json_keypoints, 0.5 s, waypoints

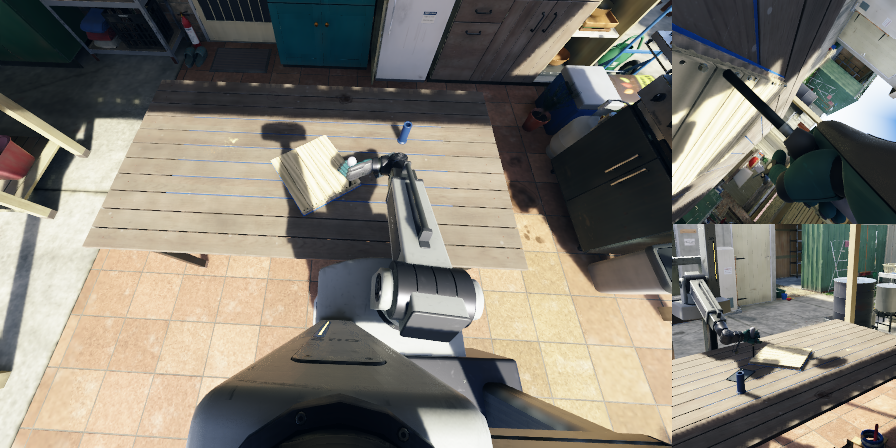R 564 179 138, 62 78 -7, -78 60 -20, 0, tips 35 65 102, 18 32 74, 5 29 74, -9 26 69, -20 28 68. Base. Camera 9 173 884, 36 1 -93, 3 -100 0
{"arm": {"points": [489.3, 85.3, 146.9, 571.7, 172.8, 140.1, 556.2, 184.9, 136.2], "thumb": [35.3, 65.1, 102.5], "index": [18.3, 31.8, 74.5], "middle": [5.1, 29.1, 73.9], "ring": [-8.5, 26.1, 68.5], "little": [-20.3, 27.6, 67.8]}, "base": [0.0, 0.0, 0.000]}

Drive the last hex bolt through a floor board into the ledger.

{"arm": {"points": [488.7, 83.9, 150.3, 571.3, 171.4, 144.9, 555.8, 183.5, 141.0], "thumb": [33.6, 67.7, 100.6], "index": [19.6, 31.8, 74.0], "middle": [5.2, 29.1, 73.8], "ring": [-8.4, 27.9, 55.4], "little": [-18.5, 28.5, 49.7]}, "base": [-0.1, 0.2, 0.000]}
